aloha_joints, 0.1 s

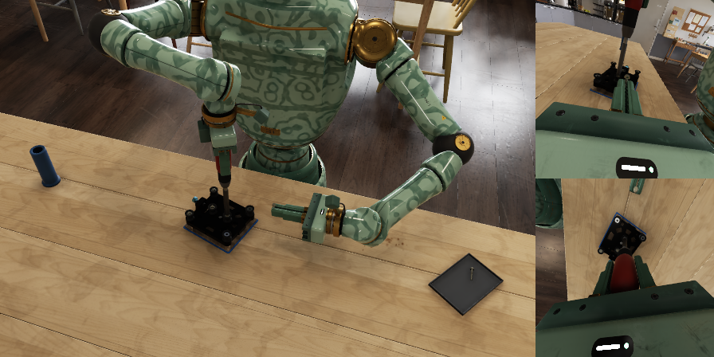R joints 119 13 -96 92 -108 105 -75, 486 -9 223, 0 0 -100, 87 50 0, 34. L joints 53 53 -65 95 -41 60 -119, 474 114 99, 0 -100 -9, -100 0 0, 3. Torso joints 235. Base. Camera 1168 294 917, -68 -20 -71, -30 95 2
[0.920, 0.922, -1.128, 1.653, -0.723, 1.040, -2.084, 0.02, 2.076, 0.233, -1.673, 1.613, -1.877, 1.841, -1.315, 0.31, 0.235, 0.000, 0.000, 0.000]

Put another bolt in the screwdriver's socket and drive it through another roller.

[0.919, 0.920, -1.128, 1.650, -0.722, 1.041, -2.086, 0.00, 2.130, 0.225, -1.659, 1.581, -1.844, 1.887, -1.358, 0.00, 0.235, 0.000, 0.000, 0.000]
